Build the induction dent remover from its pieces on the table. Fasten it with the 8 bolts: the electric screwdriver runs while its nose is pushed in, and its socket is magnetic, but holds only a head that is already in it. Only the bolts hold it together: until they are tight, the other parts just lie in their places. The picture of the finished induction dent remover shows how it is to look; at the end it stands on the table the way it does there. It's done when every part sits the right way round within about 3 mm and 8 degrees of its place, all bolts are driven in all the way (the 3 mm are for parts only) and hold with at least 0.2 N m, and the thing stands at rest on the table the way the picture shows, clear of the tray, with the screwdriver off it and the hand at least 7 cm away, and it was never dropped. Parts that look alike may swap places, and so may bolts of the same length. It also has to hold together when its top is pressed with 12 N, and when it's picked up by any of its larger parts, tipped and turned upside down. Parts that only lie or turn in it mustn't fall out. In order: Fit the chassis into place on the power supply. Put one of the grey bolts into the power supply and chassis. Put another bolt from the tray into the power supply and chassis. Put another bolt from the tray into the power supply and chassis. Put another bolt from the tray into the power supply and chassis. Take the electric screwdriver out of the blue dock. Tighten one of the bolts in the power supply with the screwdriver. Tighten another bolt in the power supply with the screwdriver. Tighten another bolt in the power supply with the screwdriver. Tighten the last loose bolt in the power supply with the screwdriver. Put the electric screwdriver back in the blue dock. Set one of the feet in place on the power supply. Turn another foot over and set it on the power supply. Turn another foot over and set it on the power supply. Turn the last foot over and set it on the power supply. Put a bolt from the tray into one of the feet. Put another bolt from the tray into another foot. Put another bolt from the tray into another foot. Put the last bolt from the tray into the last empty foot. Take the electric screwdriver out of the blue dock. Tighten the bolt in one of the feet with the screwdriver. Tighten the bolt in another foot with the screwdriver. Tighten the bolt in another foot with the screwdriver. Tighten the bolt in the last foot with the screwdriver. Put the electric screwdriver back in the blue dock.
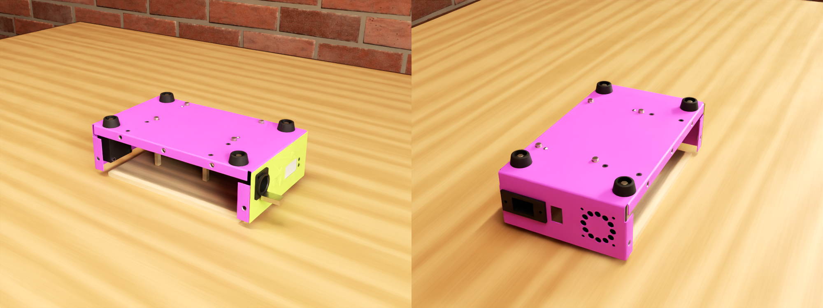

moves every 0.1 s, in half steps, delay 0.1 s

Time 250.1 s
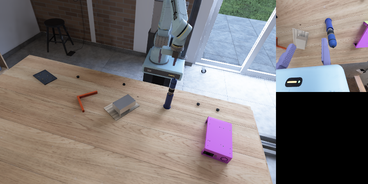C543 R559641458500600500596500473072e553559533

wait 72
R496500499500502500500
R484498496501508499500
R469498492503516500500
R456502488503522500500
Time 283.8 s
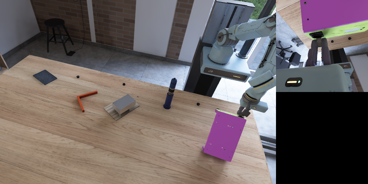C543 R633656384501600500407501536011e668570448

R479476449
R481480451
R484484456
R485488461
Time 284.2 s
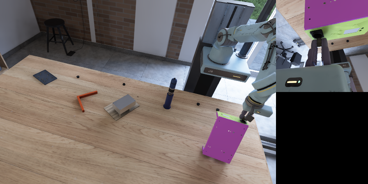C543 R630652374501600500407501536011e664576444

R485490463
R487494468
R488494472
R491492480
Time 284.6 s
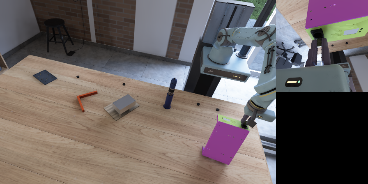C543 R627650367501600500407500536011e659584440

R496488490
R499486496
R500486497
hold
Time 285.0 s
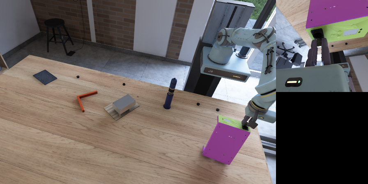C543 R626648365501600500407501536011e657587439

hold
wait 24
R500494500
R500488500
R500482500
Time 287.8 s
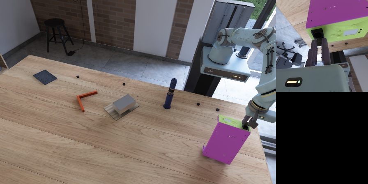C543 R626648365501600500407501536011e657586439

R499476501
R499470501
R499464501
R500462500
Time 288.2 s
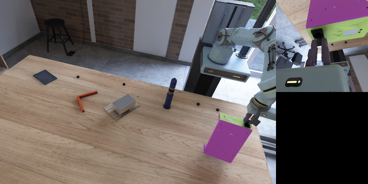C543 R626643365501600500407501536011e656584440

R500460500
R500466500500500503500
R499480499
R500494500499500501500
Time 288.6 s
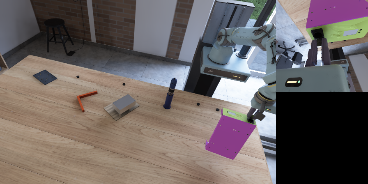C543 R626636365500600500407500536011e655583441

R500498500
hold
hold
B500495500
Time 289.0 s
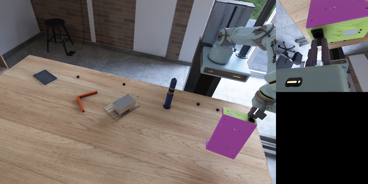C543 R626636365500600500407500536011e655583441

B500487500
B500478500
B500470500
B500462500
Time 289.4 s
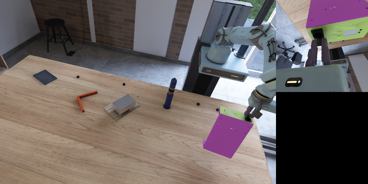C543 R620636367500600500407500536011e647583443

B500454500
B499448500
B499442500
B500438500
